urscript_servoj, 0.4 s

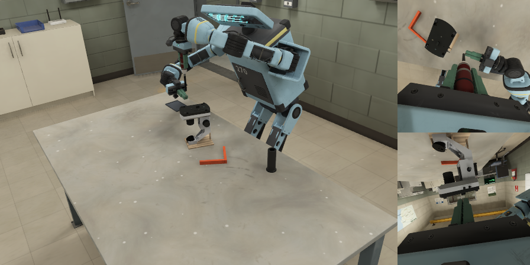R joints 71 48 -54 105 128 -47 111, 480 -79 212, 2 97 -23, -100 2 -3, 2. L joints 139 -1 -85 67 -69 102 -108, 484 -57 398, 0 0 -100, 1 -100 0, 31. Torso joints 421. Base. Camera 1371 1522 983, -45 -75 -48, -84 54 -6
servoj([1.2355, 0.8441, -0.9510, 1.8331, 2.2282, -0.8133, 1.9370]) # right
rq_move(251) # right
servoj([2.4198, -0.0152, -1.4889, 1.1774, -1.2124, 1.7872, -1.8843]) # left
rq_move(183) # left
set_torso([0.421])
set_base([0.000, 0.000, 0.0000])

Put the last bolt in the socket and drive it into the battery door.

servoj([1.2187, 0.8150, -0.9370, 1.8329, 2.2524, -0.7851, 1.9468]) # right
rq_move(255) # right
rq_move(206) # left
